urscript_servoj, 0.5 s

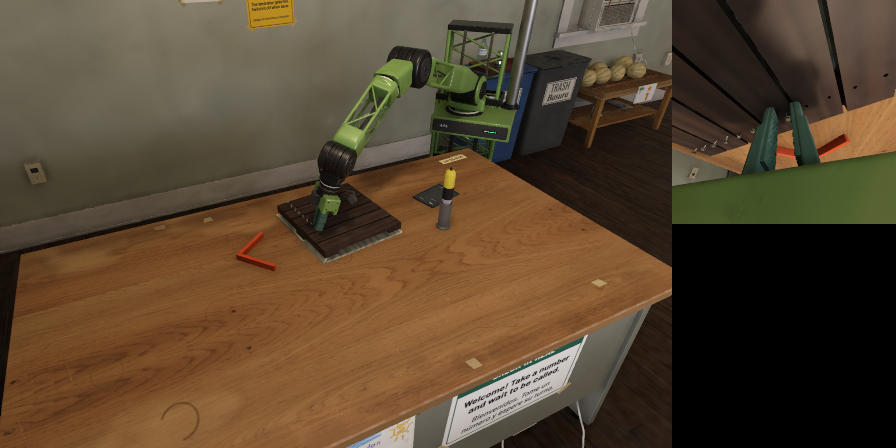R joints 11 65 50 -14 54 46, 1154 -265 43, 14 -23 -96, 76 64 -4, 18. Torso joints 569. Base. Camera 2251 254 876, -77 -32 -56, -38 93 -1
servoj([0.1951, 1.1422, 0.8802, -0.2482, 0.9456, 0.8009])
rq_move(211)
set_torso([0.569])
set_base([0.000, 0.000, 0.0000])

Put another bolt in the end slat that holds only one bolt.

servoj([0.1949, 1.1325, 0.8749, -0.2454, 0.9601, 0.7965])
rq_move(223)
set_base([0.000, 0.000, 0.0003])
